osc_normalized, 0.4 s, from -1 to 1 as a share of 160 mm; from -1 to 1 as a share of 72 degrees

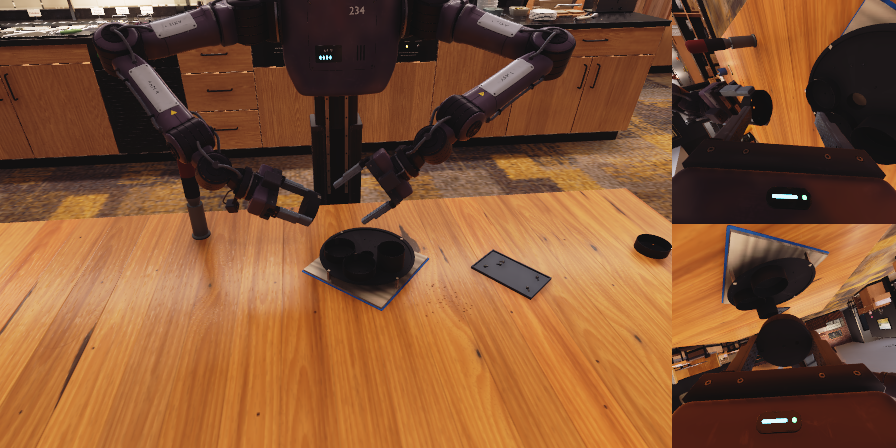R 432 -107 925, 0 89 -46, -96 12 24, 72. L 421 -5 926, 1 -80 -60, 25 58 -77, 92. Base. Camera 1248 -107 1420, -83 6 -55, 8 100 -1

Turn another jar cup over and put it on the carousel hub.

[-0.053, 0.301, 0.140, 0.218, -0.240, 0.081, -0.13, -0.019, 0.096, 0.152, -0.292, -0.007, 0.002, -0.68, 0.000, 0.000, 0.000]
